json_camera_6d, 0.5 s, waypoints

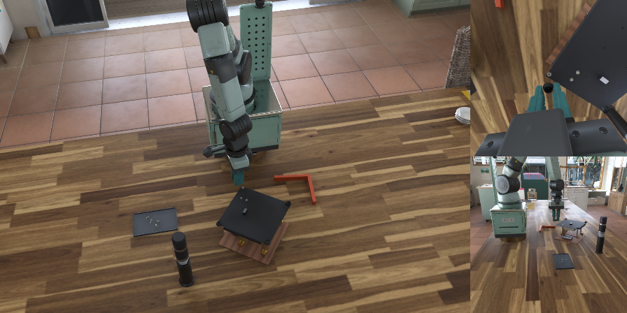R 7 71 1439, 3 71 70, 30 66 -69, 18. Camera 1213, -3 -71 -70
{"arm": {"position": [0.007, 0.071, 1.439], "rotation": [0.952, -0.231, 0.201, 0.305, 0.661, -0.685], "gripper": 0.018}}

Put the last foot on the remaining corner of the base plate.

{"arm": {"position": [0.019, 0.080, 1.446], "rotation": [0.938, -0.265, 0.225, 0.346, 0.649, -0.678], "gripper": 0.014}}
